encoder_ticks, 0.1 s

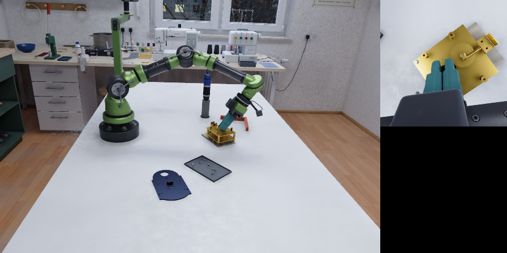R joints -17 64 -50 61 -14 124 111, 442 -63 74, -53 -4 -85, 0 100 -5, 6. Camera 222 -1189 571, 7 91 -41, 100 -5 4
1850,2780,1484,2746,1892,3462,3315,6

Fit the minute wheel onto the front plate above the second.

1849,2782,1484,2747,1896,3458,3317,20
